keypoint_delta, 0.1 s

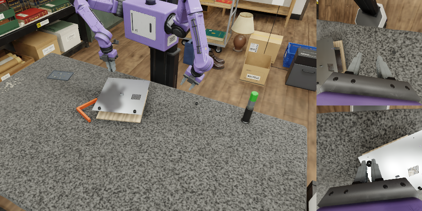R -264 775 1237, 10 99 4, 94 -9 -33, 15. L 169 785 1096, -28 90 34, 84 40 -37, 44. Base. Camera 919, 1 65 76, 100 -1 0

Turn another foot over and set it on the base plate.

R513511504481499487472505494 L521510514543505460527536441 B500500500
